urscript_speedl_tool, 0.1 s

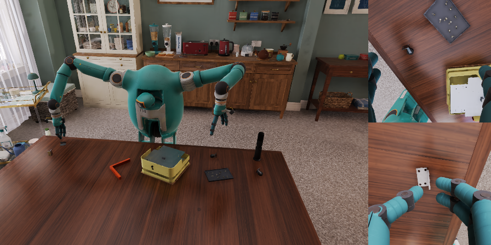R -842 855 1454, -1 100 0, -9 0 100, 16, tips 0 -17 146, 12 16 146, -12 16 147. L 199 650 1206, 0 100 0, -59 0 -81, 126, tips 0 75 145, 12 -74 147, -12 -74 147. Base. Camera 922, 0 46 89, 100 -1 0

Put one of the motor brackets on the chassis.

speedl(in_tool([0.012, -0.002, 0.071, 0.07, -0.05, -0.06]), a=5) # right
rq_move(222) # right
set_thumb([0.000, 0.000, 0.000]) # right
set_index([0.000, 0.000, 0.000]) # right
set_middle([0.000, 0.000, 0.000]) # right
speedl(in_tool([0.000, 0.000, 0.000, 0.00, 0.00, 0.00]), a=5) # left
rq_move(0) # left
set_thumb([0.000, 0.000, 0.000]) # left
set_index([0.000, 0.000, 0.000]) # left
set_middle([0.000, 0.000, 0.000]) # left
set_base([0.000, 0.000, 0.00])
